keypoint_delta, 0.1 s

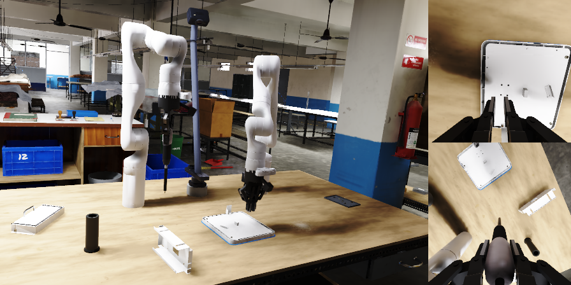R -146 207 1184, 1 100 1, -4 1 -100, 34. L 181 462 1279, 0 100 1, -82 1 -57, 14. Camera 551, 1 18 98, 100 -8 0

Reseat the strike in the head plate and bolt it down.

R500499500498500466501500534 L461498475504500495497500503
